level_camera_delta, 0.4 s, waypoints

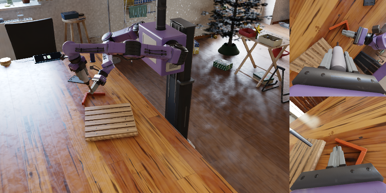R -351 928 1592, -50 58 -64, -59 31 74, 2. L -362 757 1484, 19 94 29, 53 -34 77, 37. Base. Camera 987, 0 52 86, 100 0 0

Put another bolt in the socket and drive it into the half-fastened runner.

R527491454506472541498 L500499500500500500491 B500500500
